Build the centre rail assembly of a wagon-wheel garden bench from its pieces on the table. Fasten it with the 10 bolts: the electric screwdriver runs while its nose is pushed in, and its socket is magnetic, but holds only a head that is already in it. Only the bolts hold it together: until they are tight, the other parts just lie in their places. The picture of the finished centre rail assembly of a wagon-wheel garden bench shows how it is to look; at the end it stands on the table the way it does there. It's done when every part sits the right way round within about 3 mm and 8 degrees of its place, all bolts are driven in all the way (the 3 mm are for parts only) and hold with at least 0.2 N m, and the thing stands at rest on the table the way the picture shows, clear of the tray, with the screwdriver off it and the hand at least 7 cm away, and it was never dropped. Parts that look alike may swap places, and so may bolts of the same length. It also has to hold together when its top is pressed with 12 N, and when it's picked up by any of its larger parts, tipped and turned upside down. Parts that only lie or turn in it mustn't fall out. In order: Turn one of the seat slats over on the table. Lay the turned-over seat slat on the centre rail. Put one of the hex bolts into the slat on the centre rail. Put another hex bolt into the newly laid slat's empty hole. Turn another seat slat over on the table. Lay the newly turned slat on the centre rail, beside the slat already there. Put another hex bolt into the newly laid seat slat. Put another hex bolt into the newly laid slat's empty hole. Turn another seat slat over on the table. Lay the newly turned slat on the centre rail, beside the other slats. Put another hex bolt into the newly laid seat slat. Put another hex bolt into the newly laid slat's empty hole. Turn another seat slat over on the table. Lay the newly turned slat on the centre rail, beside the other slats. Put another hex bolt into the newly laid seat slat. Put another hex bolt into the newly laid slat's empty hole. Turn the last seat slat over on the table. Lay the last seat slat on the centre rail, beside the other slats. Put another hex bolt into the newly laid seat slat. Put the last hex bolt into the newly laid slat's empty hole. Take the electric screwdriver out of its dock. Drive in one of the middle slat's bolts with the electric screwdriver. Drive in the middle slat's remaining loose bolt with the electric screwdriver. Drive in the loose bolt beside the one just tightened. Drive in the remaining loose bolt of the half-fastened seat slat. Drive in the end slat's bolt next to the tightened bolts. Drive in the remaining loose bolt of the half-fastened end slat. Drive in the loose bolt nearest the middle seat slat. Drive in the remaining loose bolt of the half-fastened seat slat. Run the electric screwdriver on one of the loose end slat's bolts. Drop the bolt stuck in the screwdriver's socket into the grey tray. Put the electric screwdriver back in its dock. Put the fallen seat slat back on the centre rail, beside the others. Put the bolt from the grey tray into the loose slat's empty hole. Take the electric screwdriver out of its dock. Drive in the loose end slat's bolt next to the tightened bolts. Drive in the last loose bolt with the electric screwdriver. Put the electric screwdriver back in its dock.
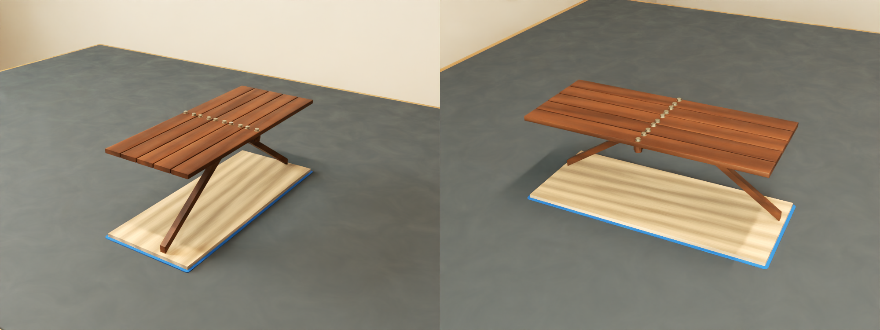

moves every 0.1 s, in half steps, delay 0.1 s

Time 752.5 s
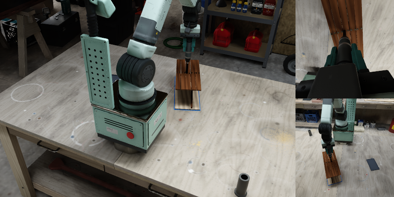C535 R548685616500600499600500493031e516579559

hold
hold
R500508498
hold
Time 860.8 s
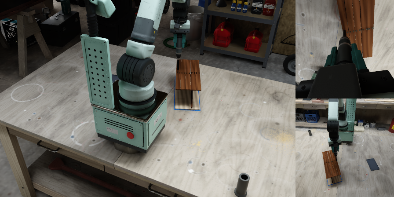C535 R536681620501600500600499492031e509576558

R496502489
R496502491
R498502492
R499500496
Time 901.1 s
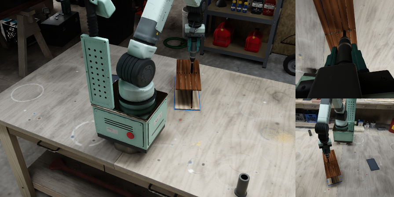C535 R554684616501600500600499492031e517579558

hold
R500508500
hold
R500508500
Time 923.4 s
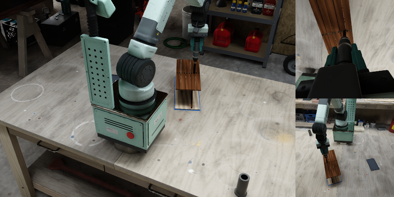C535 R557684615501600500600499493031e519580558

hold
hold
hold
hold
hold
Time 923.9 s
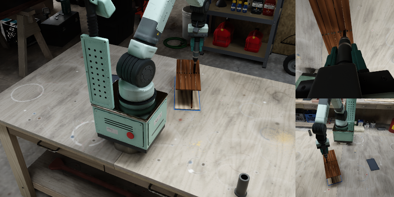C535 R557684615501600500600499493031e519580558

hold
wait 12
R500500498
R500502500
hold
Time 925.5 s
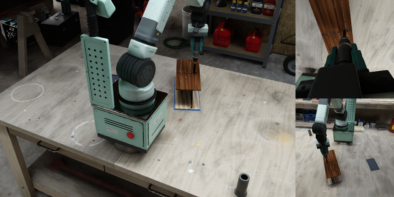C535 R557684615501600500600499493031e519580558

hold
R498504500
hold
R498504502
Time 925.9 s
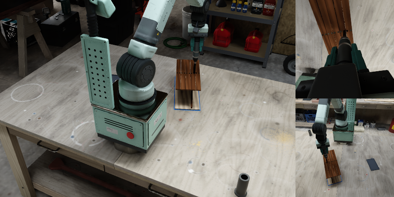C535 R557684615501600500600499493031e519580558

hold
R500506500
hold
hold
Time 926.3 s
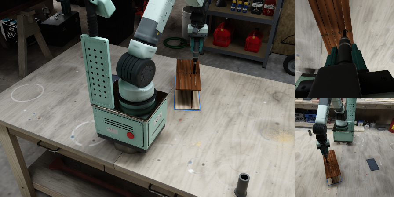C535 R557685615501600500600499493031e519581559

hold
hold
R500502500
R500504500
hold
R500504500
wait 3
R502504500
R500506500
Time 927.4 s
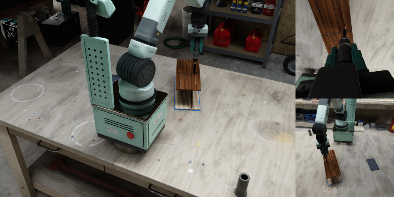C535 R557685615501600500600499493031e520581559

hold
hold
hold
hold
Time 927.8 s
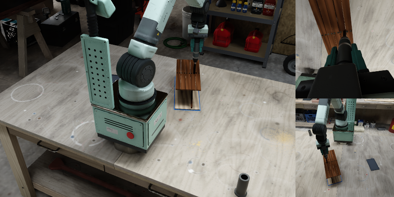C535 R557685615501600500600499494031e520581559

R498506500
hold
hold
R500506500
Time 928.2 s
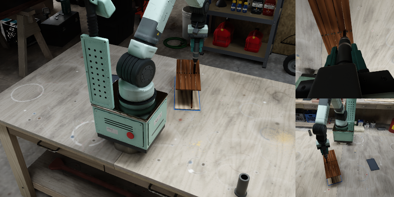C535 R557685615501600500600499493031e519581559

R500508500
hold
hold
hold
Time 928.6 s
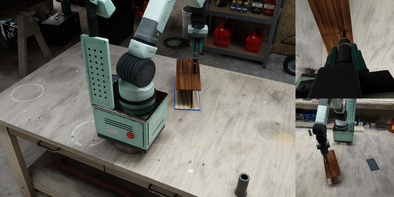C535 R557686615501600500600499493031e520581559

R500506498
hold
R500506500
R500508500
hold
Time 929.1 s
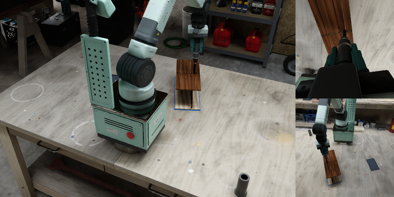C535 R557686615501600500600499493031e520581559

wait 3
R500508500
hold
hold
R500488498
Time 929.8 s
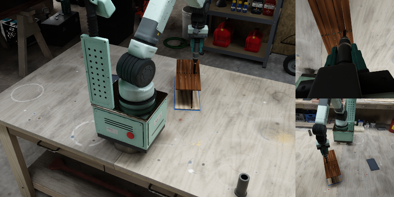C535 R557686615501600500600499493031e520581559

R500468498
R502468502
R508476509
R509490513
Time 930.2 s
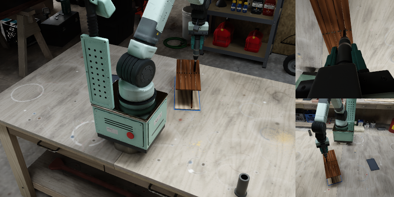C535 R558681616501600500600499493031e519580557

R507498513
R504502509
hold
hold
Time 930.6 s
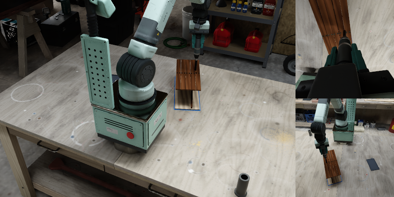C535 R559681618501600500600499493031e520581559

hold
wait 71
R501500496
R502500491
R502500489
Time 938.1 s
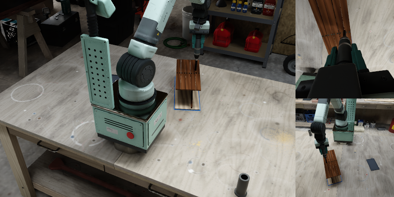C535 R559681617501600500600499493031e520581559

R500502490500500498500
R500506492
R499504494
R500502498
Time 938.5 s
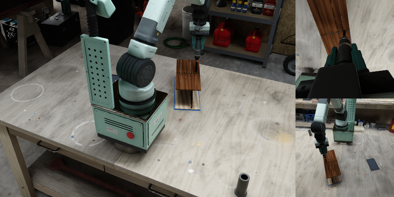C535 R559682615502600500600498493031e519580558

hold
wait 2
R502500500
R502502500
hold
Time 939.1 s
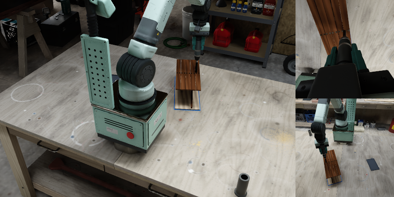C535 R560683615502600500600498493031e520580558

R500500500
R500500498
hold
hold
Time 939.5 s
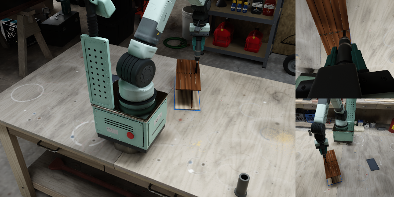C535 R559683615502600500600498493031e520580558

R502500500
hold
R500502500
hold
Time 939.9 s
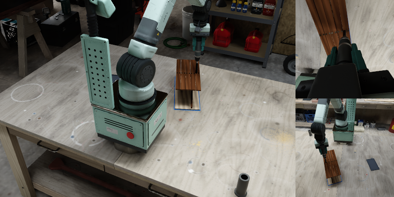C535 R560683615502600500600498493031e520581558

R500498500
R500498500
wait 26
R498500500
hold
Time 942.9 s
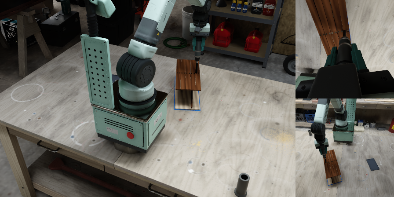C535 R560683615502600500600498493031e520581558

R498502500
R500504500
R500506500
R500508500
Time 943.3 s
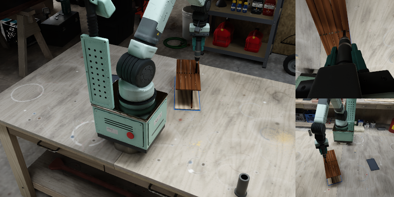C535 R560683615502600500600498493031e520581558

hold
R502506500
R502506500
hold
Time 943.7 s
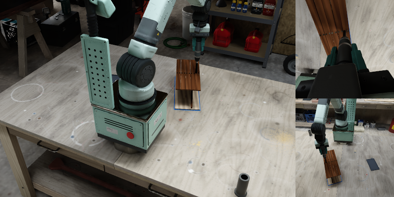C535 R560684615502600500600498493031e520581559

R500508500
hold
R500508500
hold
